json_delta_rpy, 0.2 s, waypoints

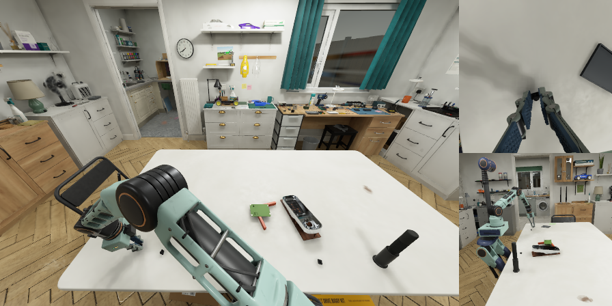R 344 536 34, 22 -5 -97, 92 33 20, 16. Base. Head 1 33. Camera 9 136 725, 84 1 -54, 1 -100 0

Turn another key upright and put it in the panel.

{"arm": {"position": {"x": -3.6, "y": 1.8, "z": -0.8}, "rotation": {"roll": -11.6, "pitch": -6.7, "yaw": 14.4}, "grip": 0.06}, "head": {"pan": 0.0, "tilt": -0.1}}
